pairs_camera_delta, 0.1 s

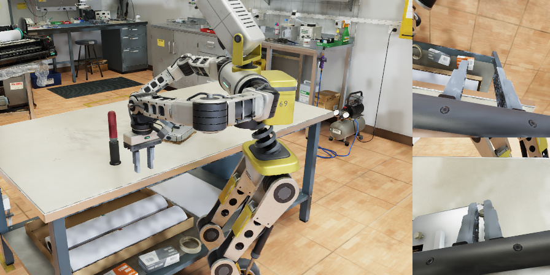R -160 -58 1909, 80 59 -14, -40 34 -85, 9. L -198 93 1308, -2 93 37, -75 23 -62, 38. Base. Camera 730, 1 -93 -37

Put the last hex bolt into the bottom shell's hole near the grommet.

R: position x=+6 y=+8 z=+0 rotation rx=+0.0 ry=+0.1 rz=+0.0 grip=-9 | L: position x=+0 y=+0 z=+0 | base forward=+0 left=+0 turn_left=+0.0
